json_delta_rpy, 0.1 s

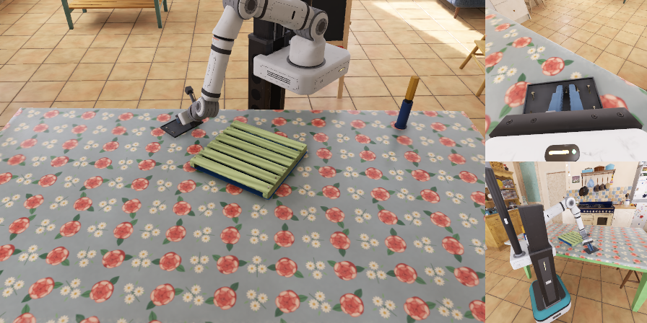R -156 -522 778, -79 3 -61, 4 100 0, 12. Base. Camera 957 -1316 1672, -54 55 -64, 72 69 0

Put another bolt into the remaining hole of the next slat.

{"arm": {"grip": 0.00}}
